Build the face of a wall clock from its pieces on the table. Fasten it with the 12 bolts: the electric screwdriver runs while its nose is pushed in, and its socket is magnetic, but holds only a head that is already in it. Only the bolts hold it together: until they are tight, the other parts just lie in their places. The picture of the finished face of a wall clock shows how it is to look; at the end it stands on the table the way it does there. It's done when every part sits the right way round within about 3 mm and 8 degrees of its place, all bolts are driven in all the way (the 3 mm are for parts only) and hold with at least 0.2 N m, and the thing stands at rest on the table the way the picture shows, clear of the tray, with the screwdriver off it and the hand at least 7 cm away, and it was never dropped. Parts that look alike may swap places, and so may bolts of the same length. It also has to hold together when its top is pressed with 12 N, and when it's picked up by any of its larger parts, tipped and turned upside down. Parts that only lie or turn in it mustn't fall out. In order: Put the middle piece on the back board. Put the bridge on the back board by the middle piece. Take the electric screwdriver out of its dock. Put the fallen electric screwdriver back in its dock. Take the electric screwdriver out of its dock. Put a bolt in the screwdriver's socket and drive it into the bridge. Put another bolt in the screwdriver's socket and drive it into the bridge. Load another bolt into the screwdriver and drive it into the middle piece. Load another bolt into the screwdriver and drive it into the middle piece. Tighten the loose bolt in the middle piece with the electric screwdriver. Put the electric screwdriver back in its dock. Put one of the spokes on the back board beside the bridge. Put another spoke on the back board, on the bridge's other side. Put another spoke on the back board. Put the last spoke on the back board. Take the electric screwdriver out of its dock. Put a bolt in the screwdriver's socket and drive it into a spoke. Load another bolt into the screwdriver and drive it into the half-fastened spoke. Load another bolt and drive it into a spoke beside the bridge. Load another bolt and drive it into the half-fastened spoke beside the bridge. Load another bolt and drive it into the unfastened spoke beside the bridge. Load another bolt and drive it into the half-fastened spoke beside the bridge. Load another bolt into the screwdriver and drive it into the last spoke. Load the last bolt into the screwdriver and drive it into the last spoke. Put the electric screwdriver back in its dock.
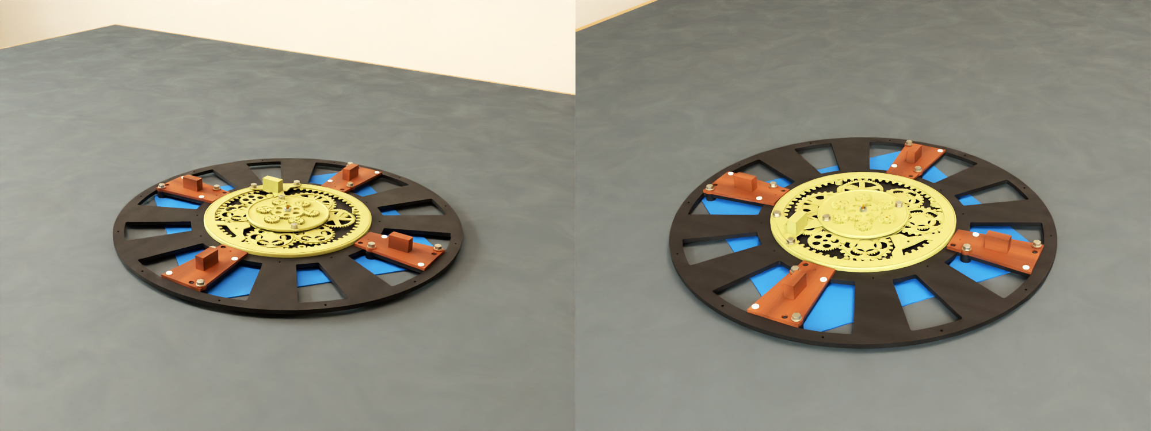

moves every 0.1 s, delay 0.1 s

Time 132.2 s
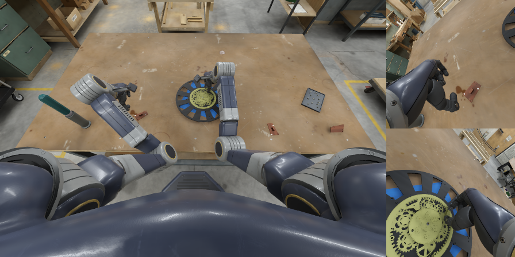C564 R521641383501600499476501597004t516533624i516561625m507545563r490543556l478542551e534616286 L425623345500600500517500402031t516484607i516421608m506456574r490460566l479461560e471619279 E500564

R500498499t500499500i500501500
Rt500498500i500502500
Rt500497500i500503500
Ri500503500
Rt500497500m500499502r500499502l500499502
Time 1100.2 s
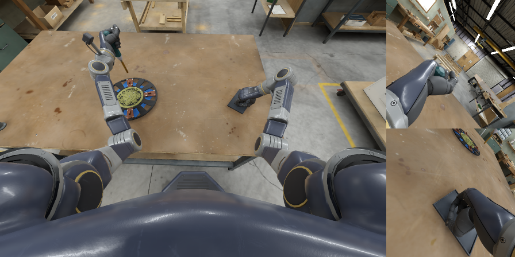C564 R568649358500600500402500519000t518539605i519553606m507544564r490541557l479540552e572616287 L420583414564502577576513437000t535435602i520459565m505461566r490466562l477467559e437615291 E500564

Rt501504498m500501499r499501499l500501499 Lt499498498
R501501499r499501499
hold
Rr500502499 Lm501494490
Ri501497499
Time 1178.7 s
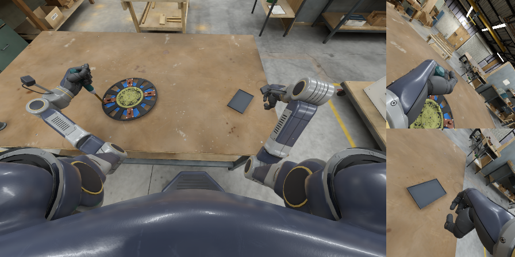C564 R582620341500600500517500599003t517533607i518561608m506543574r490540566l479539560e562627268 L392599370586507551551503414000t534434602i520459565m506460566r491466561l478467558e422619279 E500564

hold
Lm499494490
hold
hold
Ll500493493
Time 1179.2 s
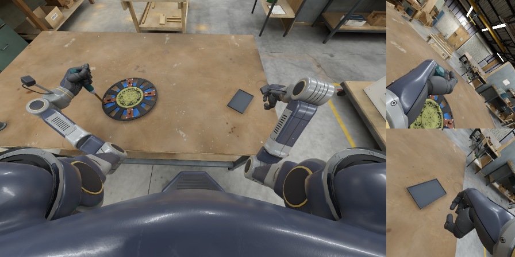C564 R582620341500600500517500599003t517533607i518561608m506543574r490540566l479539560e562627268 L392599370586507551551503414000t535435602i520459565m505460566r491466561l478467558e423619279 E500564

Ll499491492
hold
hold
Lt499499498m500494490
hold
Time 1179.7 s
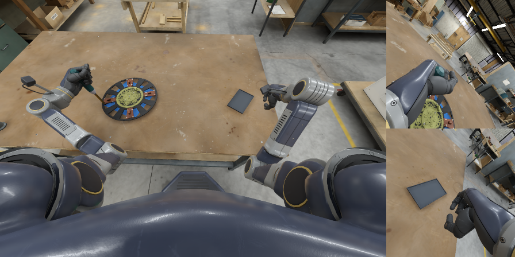C564 R582620341500600500517500599003t517533607i518561608m506543574r490540566l479539560e562627268 L392599370586506551551503414000t535435602i520459565m505460566r491466561l478467558e423619279 E500564

hold
hold
Lt500499500r498490494
hold
Li501495491
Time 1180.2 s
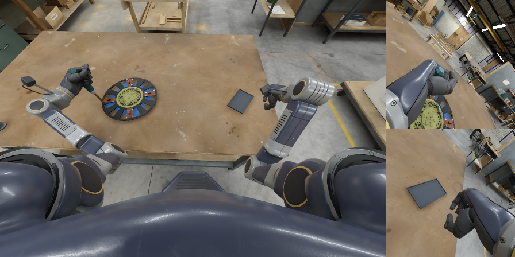C564 R582620341500600500517500599003t517533607i518561608m506543574r490540566l479539560e562627268 L392599370586506551551503414000t534435601i520459565m505460566r490466561l478467558e423619279 E500564

hold
L500504499r499490493l500492491
hold
L499504499500501499500
hold
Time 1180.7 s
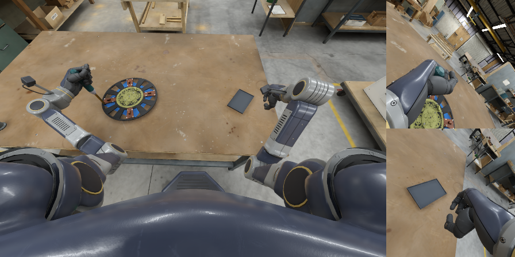C564 R582620341500600500517500599003t517533607i518561608m506543574r490540566l479539560e562627268 L392599370586506551551503414000t535435602i521459565m505460566r490466561l478467558e423619279 E500564

hold
hold
hold
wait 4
L499503499t500498500r499489494
L499500499
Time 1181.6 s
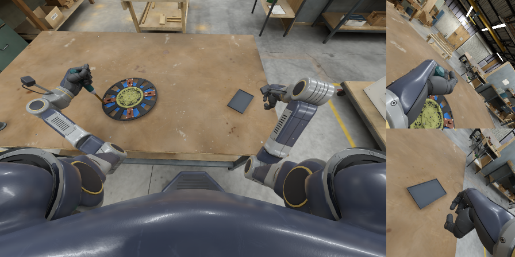C564 R582620341500600500517500599003t517533607i518561608m506543574r490540566l479539560e562627268 L392599370586506551551503414000t535435602i521459565m505460566r490466561l478467558e422619279 E500564

L503499499500500501500
L511501498501500506500t499498499
L519504498501500511500
L525508497501500515500
L528510497501501518500
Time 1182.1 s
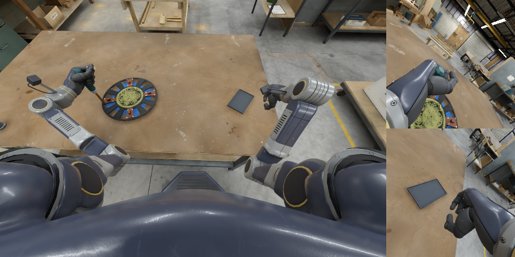C564 R582620340500600500517500599003t517533607i518561608m506543574r490540566l479539560e563627268 L399601369584519551550511414000t535435603i521459565m505460566r491466561l478467558e427622276 E500564

L528512497501501518500t499498498
L524512497501500517500
L520510498501500514500
L514503498501500510500i500494492
L508495498
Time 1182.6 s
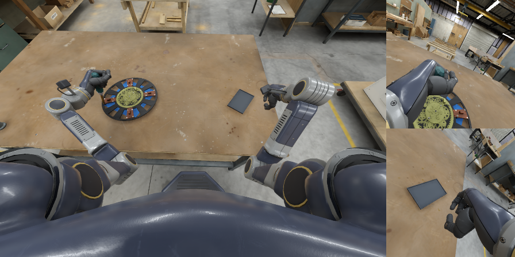C564 R582620340500600500517500599003t517533607i518561608m506543574r490540566l479539560e563627268 L410607368577539551544525414000t534434602i521459565m505460566r491466561l478467558e433625270 E500564

L503490498
L499488498500500499500
L496483496499500496500l501492492
L493474494499500492500
L491466492499500489500i501495491
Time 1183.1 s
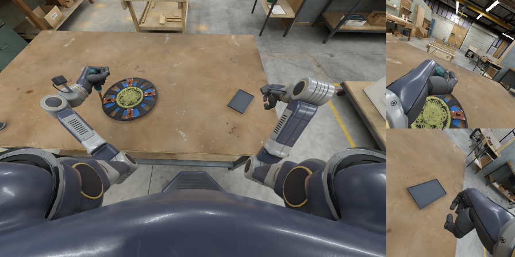C564 R582620340500600500517500599003t517533607i518561608m506543574r490540566l479539560e563627268 L410599367578535551546523414000t534434602i520458565m505460566r491466561l478467558e432624272 E500564

L489461492499500488500
L489459491499500487500
L489459491499500486500
L490460491500500487500
L490463491500500489500m500494489l500492493
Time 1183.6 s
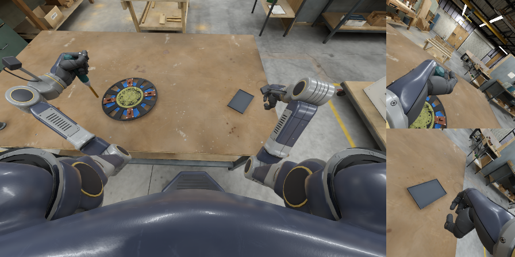C564 R582620340500600500517500599003t517533607i518561608m506543574r490540566l479539560e563627268 L405579363584517551550510414000t534434602i521459565m505460566r491466561l478467558e426621277 E500564

L492470492499501491500
L496479494499501493500
L498488497500500496500t499499498
L499494498
hold
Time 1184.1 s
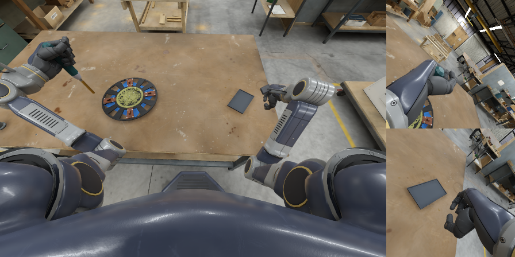C564 R582620340500600500517500599003t517533607i518561608m506543574r490540566l479539560e563627268 L402567361586505551551503414000t534434601i521459565m505460566r491466561l478467558e422617281 E500564

hold
L501499499t500499500r499489495
hold
hold
Lt500499500
hold
Lr499490494
hold
Lm500494490
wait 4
Ll500493492
hold
hold
Lt499498499
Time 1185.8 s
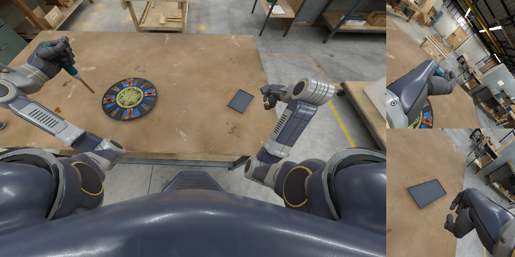C564 R582620340500600500517500599003t517533607i518561608m506543574r490540566l479539560e563627268 L402567361586505551551503414000t534435602i521459565m505460566r491466561l477467558e422617281 E500564

hold
hold
hold
hold
hold
hold
hold
Ll500492493
hold
hold
hold
Lr499490494
hold
hold
Ll501492492
hold
hold
hold
hold
hold
hold
Lt500498498l500492493
hold
hold
hold
hold
hold
Lt499499500
hold
hold
hold
hold
Lt500499499
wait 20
Lt499498499
hold
Lr498489495
hold
hold
Ll500493492
hold
Lr499490494
hold
hold
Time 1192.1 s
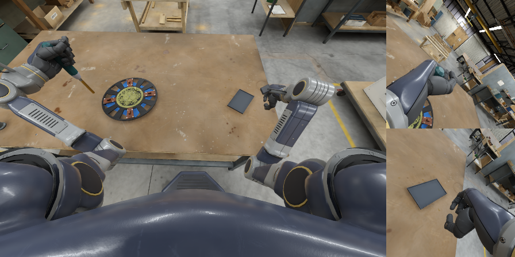C564 R582620340500600500517500599003t517533607i518561608m506543574r490540566l479539560e563627268 L402567361586505551551503414000t534435602i521459565m505460566r491466561l477467558e422617281 E500564

hold
hold
hold
hold
Lr500489494l500492493
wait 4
Ll501493493
Lt500499500
Lr498490494
hold
hold
Ll500493493
Lt499498498
Li500495490l499491492
hold
hold
hold
Li501495491
Ll500491492
hold
Lr500489494
hold
hold
R503499498t500493500i499507500 L502499499
R508498497t500490502i499509500 L506499501500502501500
R516496494t500492501 L511500503500504501500
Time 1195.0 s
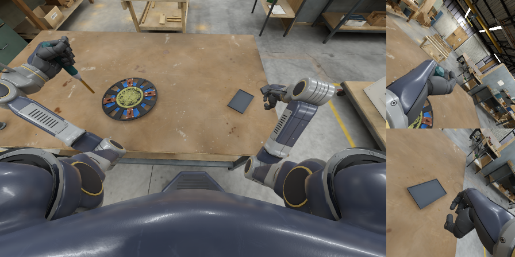C564 R582620340500600500517500599006t517532607i518562608m506543574r490540566l479539560e563627268 L402567361586505551551503414000t534435602i521459565m505460566r491466561l477467558e422617281 E500564

R527494490t500497499 L518501506499506500500m499494491
R536492487 L524502508499508500500r498489494
R539491486 L526501509500508501500l500491492
R535492488 L524501508500507501500
R525494491 L517500505500505501500
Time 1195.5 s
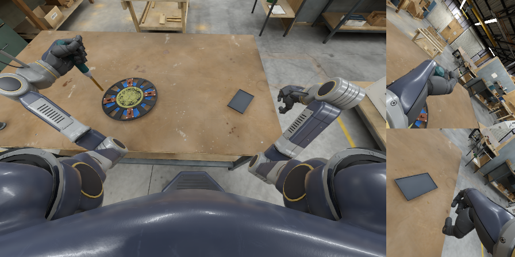C564 R597616335500600500517500599017t517525606i517570608m506543574r490540566l479539560e568625271 L412569364591505540540502408000t534435602i521459565m505460566r490466561l477467558e424617283 E500564

R514497494 L510500502500503501500
R506498497 Lm500494490
L500499499500501500500t500499499
hold
hold
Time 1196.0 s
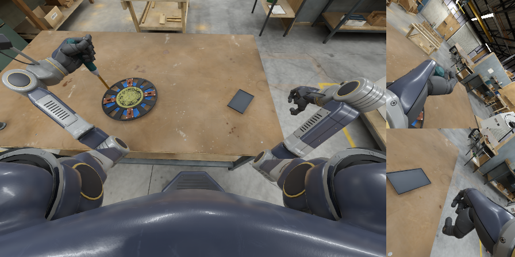C564 R605615333500600500517500599017t517525606i517570608m506543574r490540566l479539560e571623273 L417569366594505535535502406000t534435602i521459565m505460566r490466561l477467558e425617284 E500564

hold
Lm500494490l501490492 B499504500
B497511500
L499499498 B496518500
B494525500
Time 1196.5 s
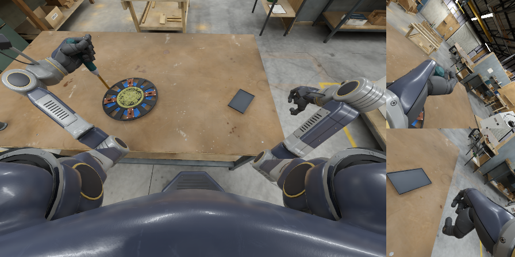C564 R604615333500600500517500599017t517525606i517570608m506543574r490540566l479539560e569623272 L417569366594505535535503406000t535435601i521459565m505460566r490466561l478467558e422617283 E500564

B492532500
Ll499491491 B491538500
Lt500498500i500494492 B490543500
Lm501494490r499489495 B488549500
B487554501
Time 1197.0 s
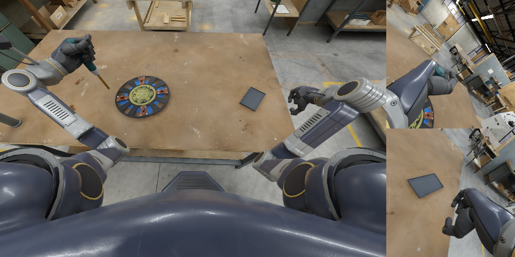C564 R604615333500600500517500599017t517525606i517570608m506543574r490540566l479539560e568623272 L417569366594505535535502406000t535435602i520459565m505460566r490466561l478467558e421617283 E500564

B486558501
Lm500494490 B485562500
Li501495491 B484565500
Lt499498498r499490494 B484567500
B483568500
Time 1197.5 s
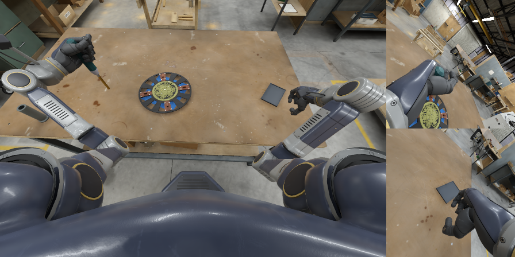C564 R604615333500600500517500599017t517525606i517570608m506543574r490540566l479539560e567623272 L417569366594505535535502406000t535435603i520459565m506460566r490466561l478467558e421617283 E500564

B483569500
B483569501
B484568501
B484567500
Lt499499499m499494490l500491492 B484565500
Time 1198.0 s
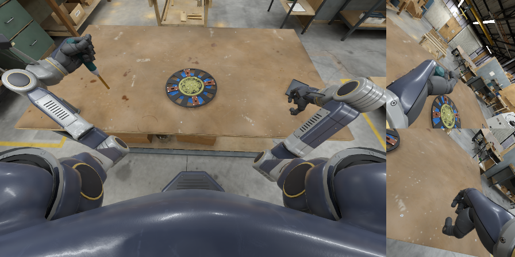C564 R605615333500600500517500599017t517525606i517570608m506543574r490540566l479539560e571623273 L417569366594504535535502406000t535434602i520459565m506460566r491466561l478467558e425617284 E500564

B485562500
B486558500
B487554500
Lm500494490 B488550500
B490544500
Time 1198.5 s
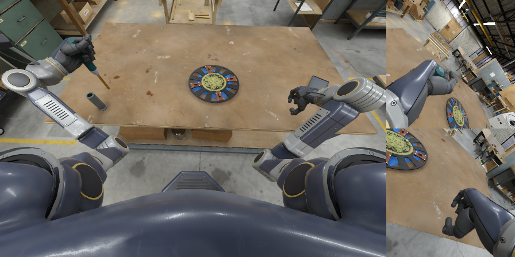C564 R605615333500600500517500599017t517525606i517570608m506543574r490540566l479539560e569623272 L417569366594504535535502406000t534435602i520459565m505460566r490466561l478467558e423617283 E500564

B491538500
B492532501
B494525500
B496518500
B497512500
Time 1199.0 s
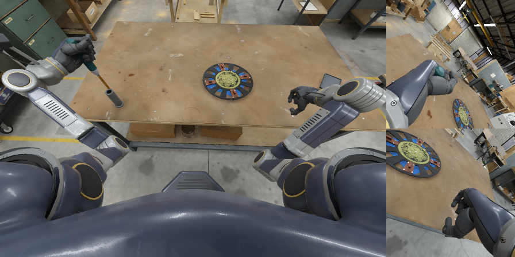C564 R605615333500600500517500599017t517525606i517570608m506543574r490540566l479539560e572623273 L417569366594504535535502406000t534435602i520459565m505460566r490466561l478467558e426617284 E500564

hold
hold
hold
hold
hold
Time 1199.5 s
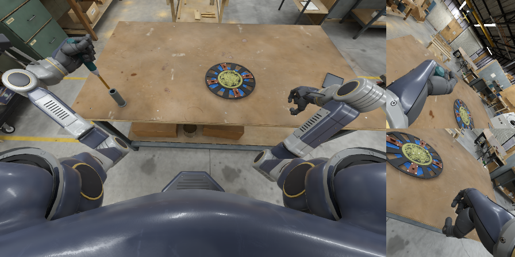C564 R605615333500600500517500599017t517525606i517570608m506543574r490540566l479539560e571623272 L417569366594505535535502406000t534435602i520459565m505460566r490466561l478467558e425617284 E500564

hold
hold
hold
Lr500490494
Lm501494490l500490492
hold
Lt500499499
Lm500494490r499490494
hold
hold
hold
Lr498490494
hold
Lm499494490
Ll499491492
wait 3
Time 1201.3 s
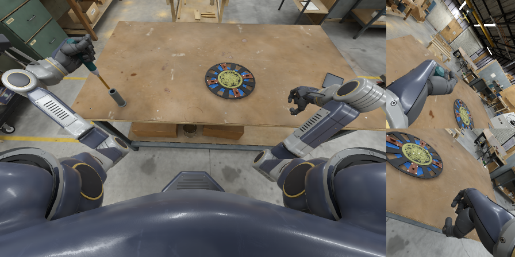C564 R605615333500600500517500599017t517525606i517570608m506543574r490540566l479539560e571623272 L417569366594505535535502406000t535435602i520459565m505460566r491466561l478467558e425617284 E500564

hold
Lt499499500
Lm500494490
hold
hold
hold
Lr500489494
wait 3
Lt500498499l500490492
hold
Lm501494489
Lr498490494
hold
hold
Lm500494490l500491492
hold
Lt499498498
hold
hold
Lm499494490
hold
Lt500499499
L500500499i501495490
L500502499
L501504500
L501504500t499499500m500494490
L500504500i501495491
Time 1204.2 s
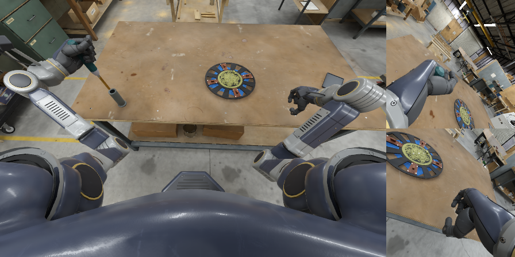C564 R605615333500600500517500599017t517525606i517570608m506543574r490540566l479539560e571623272 L417570366594505535535502406000t535435601i521459565m505460566r490466561l478467558e425617284 E500564

L500504500r500489495
L501505500
L501505500
L500504500
L500504500
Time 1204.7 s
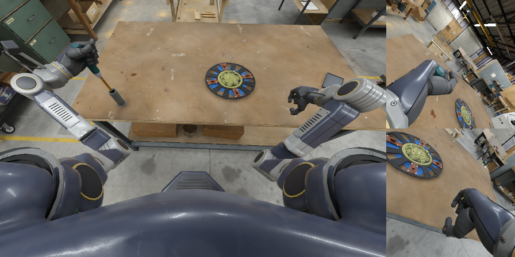C564 R605615333500600500517500599017t517525606i517570608m506543574r490540566l479539560e571623272 L417573367594505535535502406000t535435602i521459565m505460566r491466561l478467558e426618283 E500564

L500504499i500495491
L500504499r498490494
L500504499
L501505499
L501504499
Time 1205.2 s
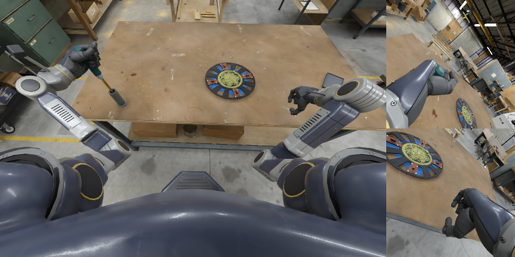C564 R605615333500600500517500599017t517525606i517570608m506543574r490540566l479539560e571623272 L417576367594505535535502406000t534435602i520459565m505460566r490466561l478467558e427619282 E500564

L501502498t500498499l499491492
L500500498
hold
L500499499
hold
hold
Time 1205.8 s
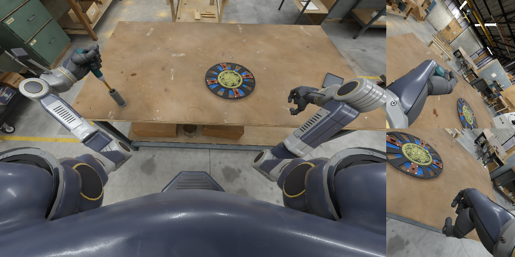C564 R605615333500600500517500599017t517525606i517570608m506543574r490540566l479539560e571623272 L417578367594505535535502406000t535435602i520459565m505460566r490466561l477467558e427619281 E500564

L501501499t499498498
L500505499l500491491
L500512498m501494490
L500520498
L501525499
L501525499m500494490
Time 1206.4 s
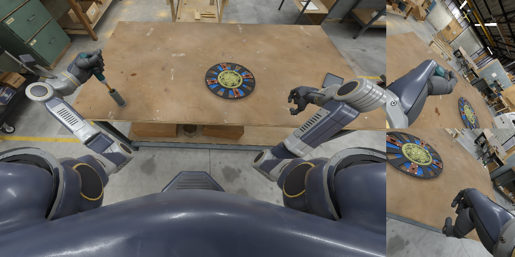C564 R604615333500600500517500599017t517525606i517570608m506543574r490540566l479539560e571623272 L417584367594505535535502406000t534434601i520459565m506460565r490466561l477467558e429621279 E500564

L500521498r500489494
L500514499
L500507499t500499500
Li501494492l500490492
hold
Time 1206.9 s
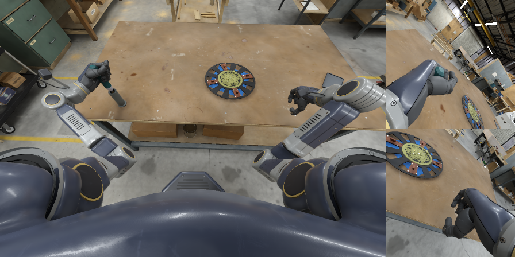C564 R605615333500600500517500599017t517525606i517570608m506543574r490540566l479539560e571623273 L417594367594504535535502406000t534434601i520459565m506460565r491466561l477467558e431623276 E500564

hold
Lr498490494
Lm499494490
L501500499
L501501499
L500502499
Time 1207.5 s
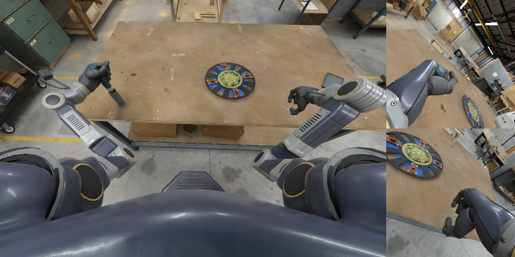C564 R604615333500600500517500599017t517525606i517570608m506543574r490540566l479539560e571623272 L417595367594505535535502406000t535435602i521459565m505460566r490466561l478467558e431623276 E500564

L500503499
L500504499
L500504499m500494490
L500504499
L500504499
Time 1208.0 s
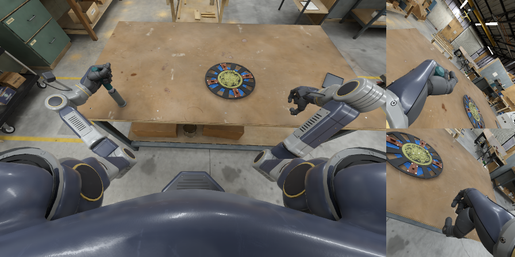C564 R604615333500600500517500599017t517525606i517570608m506543574r490540566l479539560e571623273 L417597367594505535535502406000t535435602i521459565m505460566r490466561l478467558e432623275 E500564

L501504499t499498498
L501503499r499489495
L500502499
Lt499499499
hold
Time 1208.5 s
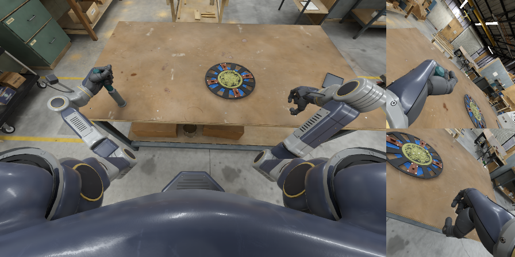C564 R605615333500600500517500599017t517525606i517570608m506543574r490540566l479539560e571623272 L417599367594505535534503406000t534434601i521459565m505460566r490466561l478467558e432623275 E500564

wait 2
Lt500499500
Lt501500501i500500499m500499498r500499499l501499499
Lt507497500i501497507m500499504r500499500
Lt519487495i501489523m500494519r499496511l500498501
L501499498t525477485i502472534m500476535r498483529l497491513
Lt521472476i500468527m499465535r496465538l493479522
L502499499500500499500t508477479i500477514m500468522r498466528l493469525
